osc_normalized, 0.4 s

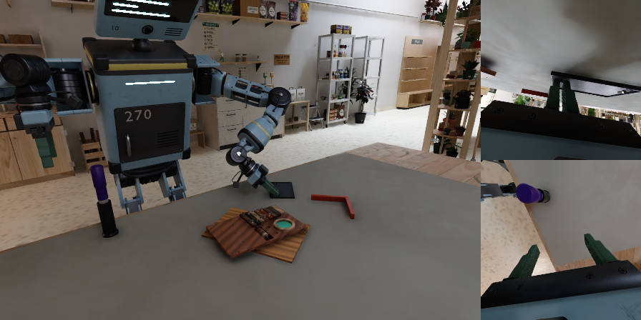R 338 -331 282, 0 0 -100, 100 -7 0, 85. L 406 350 19, 50 52 -69, -72 70 0, 6. Base. Camera 1142 -281 472, -80 51 -31, 55 83 -3

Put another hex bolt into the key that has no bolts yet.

[0.000, 0.000, 0.000, 0.000, 0.000, 0.000, -0.55, 0.011, -0.012, 0.057, -0.018, 0.021, 0.013, 0.99, 0.000, 0.000, 0.000]
